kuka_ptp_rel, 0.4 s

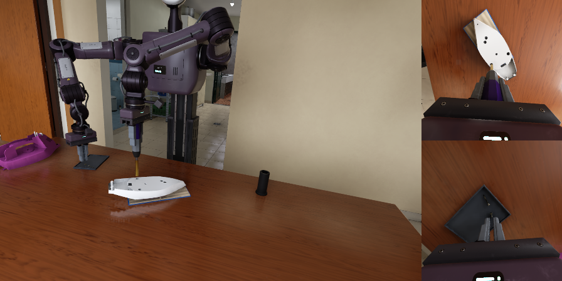R joints 84 55 -120 105 -57 -12 -111, 400 -270 34, 0 0 -100, 92 -38 0, 7. L joints 112 14 -123 94 -61 18 78, 489 52 198, 0 0 -100, 100 -1 0, 29. Torso joints 763. Base. Camera 1191 495 493, -92 -22 -32, -26 96 8

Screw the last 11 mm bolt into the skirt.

R: PTP_REL {A1 -2.03, A2 -1.85, A3 -0.89, A4 -2.60, A5 2.45, A6 -0.47, A7 -3.85}
R: GRIP(8.6)
L: GRIP(0.2)
